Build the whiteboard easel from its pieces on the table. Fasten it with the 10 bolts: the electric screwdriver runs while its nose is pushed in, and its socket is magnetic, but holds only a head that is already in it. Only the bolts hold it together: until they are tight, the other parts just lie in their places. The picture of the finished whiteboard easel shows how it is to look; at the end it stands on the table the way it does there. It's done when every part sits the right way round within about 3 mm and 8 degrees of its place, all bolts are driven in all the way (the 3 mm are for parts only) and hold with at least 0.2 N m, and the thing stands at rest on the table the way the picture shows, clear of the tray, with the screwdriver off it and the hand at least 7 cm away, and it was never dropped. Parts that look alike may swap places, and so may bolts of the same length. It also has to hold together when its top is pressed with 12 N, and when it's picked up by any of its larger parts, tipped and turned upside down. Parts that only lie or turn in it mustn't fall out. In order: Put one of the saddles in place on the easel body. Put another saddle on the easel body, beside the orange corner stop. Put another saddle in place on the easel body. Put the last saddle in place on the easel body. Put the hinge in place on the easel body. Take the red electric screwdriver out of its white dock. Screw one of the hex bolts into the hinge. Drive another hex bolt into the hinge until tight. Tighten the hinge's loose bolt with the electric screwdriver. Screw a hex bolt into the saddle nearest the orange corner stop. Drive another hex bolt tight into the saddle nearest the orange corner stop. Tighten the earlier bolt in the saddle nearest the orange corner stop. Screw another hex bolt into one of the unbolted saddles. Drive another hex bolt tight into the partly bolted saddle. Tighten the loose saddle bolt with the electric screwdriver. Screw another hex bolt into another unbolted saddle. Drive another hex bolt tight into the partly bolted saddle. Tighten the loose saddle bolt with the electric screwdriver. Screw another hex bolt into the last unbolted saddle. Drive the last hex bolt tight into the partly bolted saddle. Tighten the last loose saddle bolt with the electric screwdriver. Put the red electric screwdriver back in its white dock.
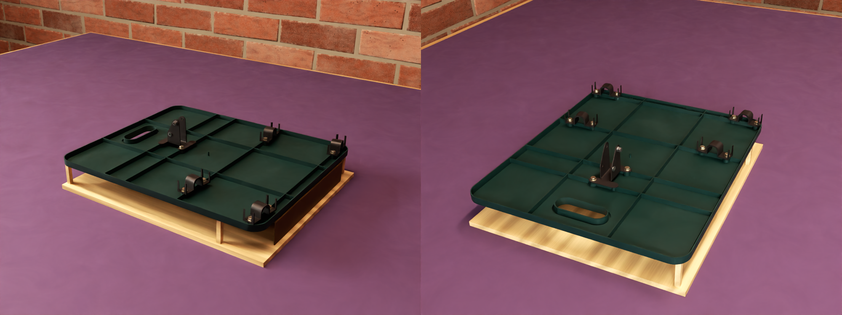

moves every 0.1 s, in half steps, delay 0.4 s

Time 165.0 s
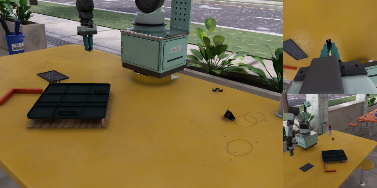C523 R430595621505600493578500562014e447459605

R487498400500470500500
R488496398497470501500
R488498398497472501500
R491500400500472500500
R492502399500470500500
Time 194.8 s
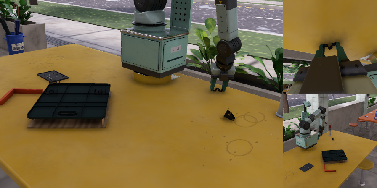C523 R589616545501594534400500503041e564483525

R471456440
R462456420498500499500
R456460407
R456466404497500498500
R456472404496500500500
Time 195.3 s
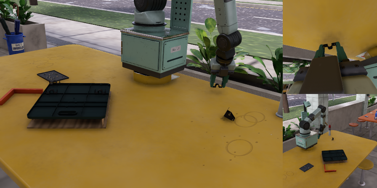C523 R585607537501594534400500503041e557476525

R451474401496500500500
R441476402496502500500
R429478409494502499500
R421480418494500499500
R416484427496502500500
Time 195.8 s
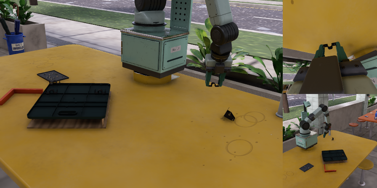C523 R573598511503595531400502503041e542471520

R408490436494502501500
R402494446494500501500
R400496457496500502500
R394496465495502504500
R389498474498502503500
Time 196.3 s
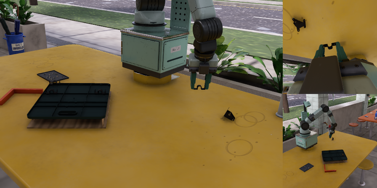C523 R551593490504596526400503505041e527470516

R391500487502502504500
R387502496
R389502512503502502500
R389504528504500500500
R396504544506500501500
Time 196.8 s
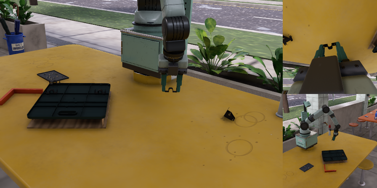C523 R523593482502597525400500506041e512469514

R403506558506502499500
R413508569506502499500
R425508580506500499500
R429508588506500499500
R435510589
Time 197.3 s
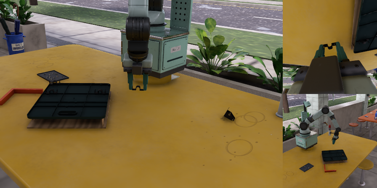C523 R494594491502596529400500507041e496468517

R436512588503502499500
R437512583503502499500
R442514575
R458514556
R470514540
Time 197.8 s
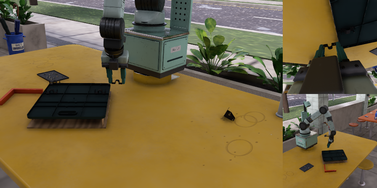C523 R475597513504595532400501508041e483465523

R480514525
R488514516
R494514510501500498500
R498512503
R500508500
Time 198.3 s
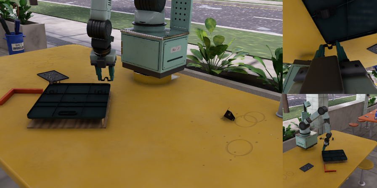C523 R465600527504594533400501508041e475466526

R500506500
R500506500
hold
hold
hold
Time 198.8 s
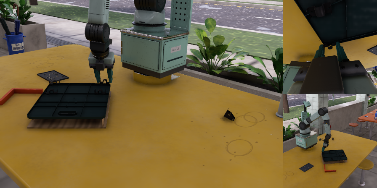C523 R464603529505594533400502508041e473469525

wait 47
R502504501
R502506501
R502506501
hold
R500502500
hold
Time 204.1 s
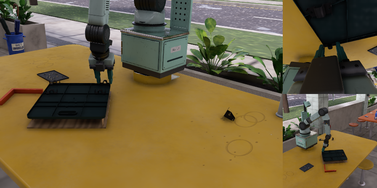C523 R464604529505594533400502508041e473470524

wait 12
R498500499
hold
hold
hold
hold
hold
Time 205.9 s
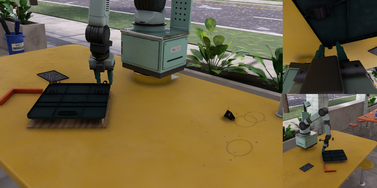C523 R464605529505594533400502508041e473470524

hold
hold
hold
hold
hold
R500500500500500500514
R500500500500500500508
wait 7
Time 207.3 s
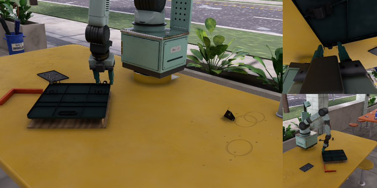C523 R464605529505594533400502508049e473470524

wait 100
R500496500
R499490497
R500478493
R500464488
R520458479500498500500
R552458469500494500500
R581464461499486502500
R591474460499480502500
R594482462499476502486
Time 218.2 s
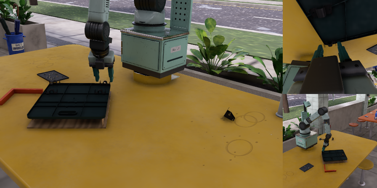C523 R464600528505594533400502508049e474466526

R592486465497474501500
R592490465497472501500
R590492461497472501500
R590494461497472501500
R591496460497472501500
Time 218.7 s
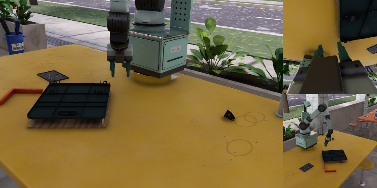C523 R487591517498595532400500492049e495459525

R592498461498470499500
R591500462498472499500
R590502464497472498500
R593504463497472498500
R594504462497472498500
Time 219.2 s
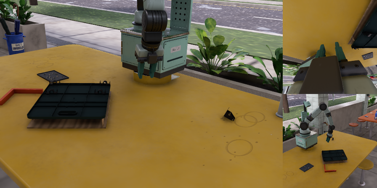C523 R511589506489595528406499465035e512459522

R592502461497470498500
R593502459497470498500
R592504461498472499500
R591506462498472496500
R588508465498470496500
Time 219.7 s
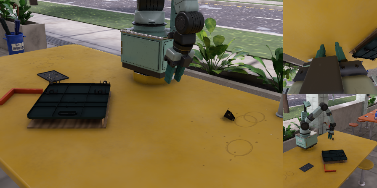C523 R536590496483596522419499442035e526464520

R589512463498472496500
R591516462498472496500
R589520463499476497500
R582526466499484497500
R569530472498490499500
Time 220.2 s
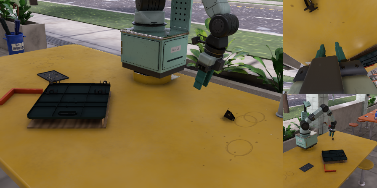C523 R561591486480597515438499422035e538474516

R553526479498494499500
R536522484
R523520489
R515518495
R507516497
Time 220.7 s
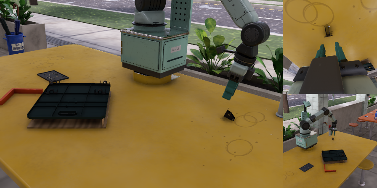C523 R582598477480597511451500413035e550488513

R502512497
R499508497
R498506499
R500506500
hold
